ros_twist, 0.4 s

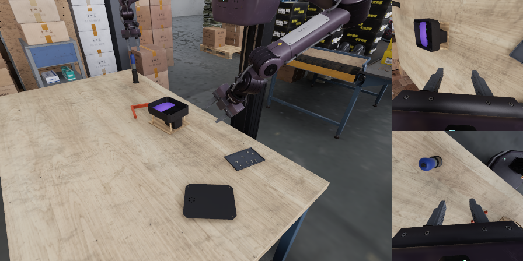R 323 -651 1028, 0 12 -99, -62 78 9, 50. L 428 243 973, 11 -63 -77, -12 76 -64, 60. Base. Camera 962 785 1394, -53 -64 -55, -78 63 1

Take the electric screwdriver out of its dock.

right_twist: {linear: {x: -0.043, y: -0.196, z: -0.002}, angular: {x: -0.21, y: 0.03, z: -0.27}}
right_gripper: {position: 0.050}
left_twist: {linear: {x: 0.000, y: -0.001, z: 0.000}, angular: {x: 0.00, y: 0.00, z: 0.00}}
left_gripper: {position: 0.060}
cmd_vel: {linear: {x: 0.000, y: 0.000}, angular: {z: 0.000}}
